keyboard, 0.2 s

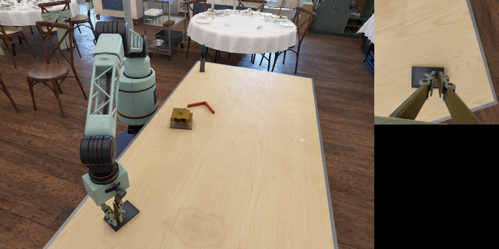R -245 834 538, 0 100 0, -73 0 -69, 10. Base. Camera 867, 1 59 80, 100 -2 0

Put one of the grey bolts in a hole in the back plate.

> f3
